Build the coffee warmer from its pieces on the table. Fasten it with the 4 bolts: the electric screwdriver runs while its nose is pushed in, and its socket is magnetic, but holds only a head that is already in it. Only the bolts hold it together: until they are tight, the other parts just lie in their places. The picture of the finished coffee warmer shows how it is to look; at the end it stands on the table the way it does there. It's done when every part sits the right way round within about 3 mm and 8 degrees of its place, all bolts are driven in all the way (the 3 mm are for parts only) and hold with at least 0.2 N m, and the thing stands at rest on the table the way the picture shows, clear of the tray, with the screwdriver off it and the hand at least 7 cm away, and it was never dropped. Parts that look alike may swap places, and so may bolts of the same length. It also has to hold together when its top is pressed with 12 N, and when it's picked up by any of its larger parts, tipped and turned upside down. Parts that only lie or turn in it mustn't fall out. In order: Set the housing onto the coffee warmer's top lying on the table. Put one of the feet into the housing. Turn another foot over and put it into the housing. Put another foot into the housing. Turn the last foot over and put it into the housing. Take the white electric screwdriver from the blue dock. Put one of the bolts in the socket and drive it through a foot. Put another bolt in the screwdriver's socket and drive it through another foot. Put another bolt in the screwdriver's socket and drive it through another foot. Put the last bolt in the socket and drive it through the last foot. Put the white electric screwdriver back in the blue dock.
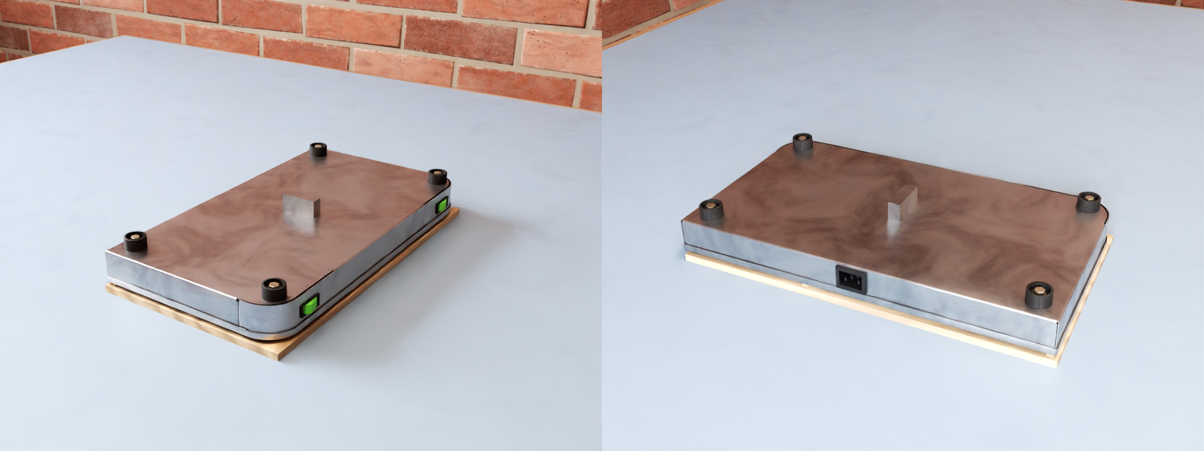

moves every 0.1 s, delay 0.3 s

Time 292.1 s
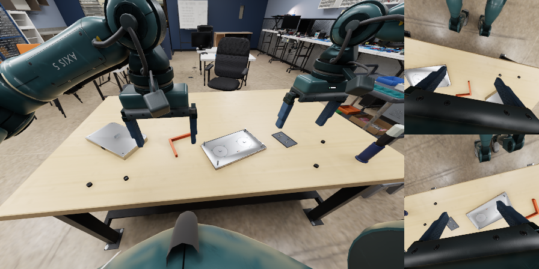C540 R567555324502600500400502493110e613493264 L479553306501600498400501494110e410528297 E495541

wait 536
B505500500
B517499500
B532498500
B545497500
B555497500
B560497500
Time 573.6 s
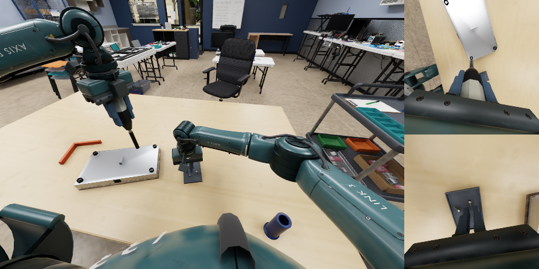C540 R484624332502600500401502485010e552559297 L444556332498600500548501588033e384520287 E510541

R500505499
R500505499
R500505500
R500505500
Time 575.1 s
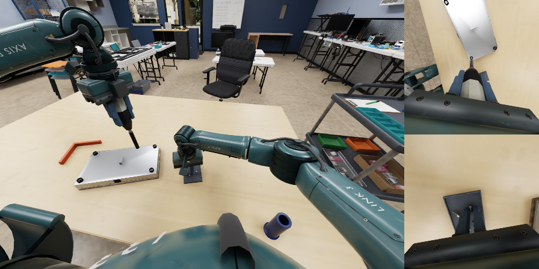C540 R485628331502600500401502485006e552561296 L444556332498600500548501588033e384520287 E510541

hold
hold
R500500499500500500507
hold
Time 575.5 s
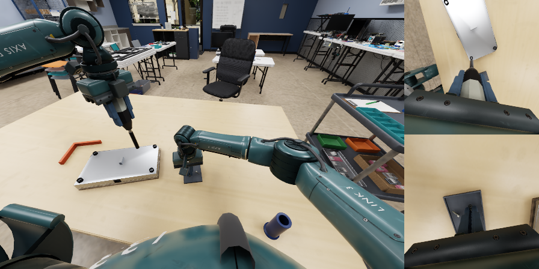C540 R485628332502600500401502485003e552561296 L444556332498600500548501588033e384520287 E510541

hold
hold
hold
hold
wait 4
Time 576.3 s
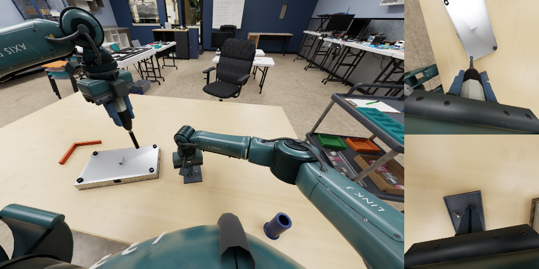C540 R485628331502600500401502485003e552561296 L444556332498600500548501588033e384520287 E510541

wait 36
R500498500 L502499500
R500493500 L507498499500501500500
R500485501 L516496498500503500500
R501476501498502501500 L529495498500506500500
R504471499493506504500 L540494499500508500500
R511472497484515510500 L549492499500509500500
R518476496475523516500 L553490498500510500500
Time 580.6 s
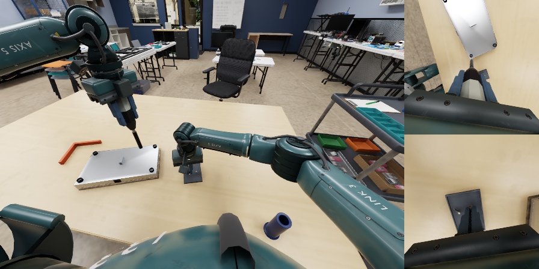C540 R485622332501600499401501486003e553558297 L451555331498600500552501586033e388518291 E510541

R522479495470528519500 L556490498500510500500e540482524
R522480495469529520500 L556490498500510500500
R521479497469529520500 L554489498500511500500
R521477499469529520500 L554490498500511499500
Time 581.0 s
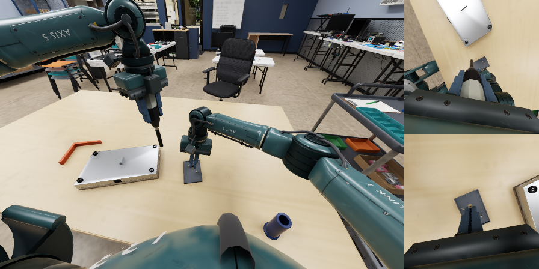C540 R493610331472591468405480524003e564560297 L475552330498600500564502576033e403511302 E510541

R521476500468529520500 L554490499501510499500
R521476500468529520500 L552491499501510499500
R522476502469529520500 L544496499500509500500
R521477503470528519500 L533503499500506500500
